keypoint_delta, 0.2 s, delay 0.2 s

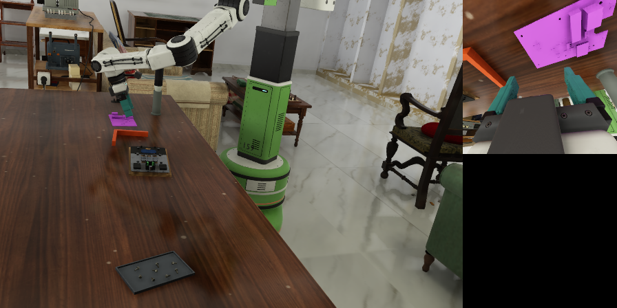R -352 562 1811, 38 92 7, -17 0 99, 88. Base. Camera 629, 5 36 93, 99 -13 0

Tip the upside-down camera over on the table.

R467508552550487578454486536 B500500500
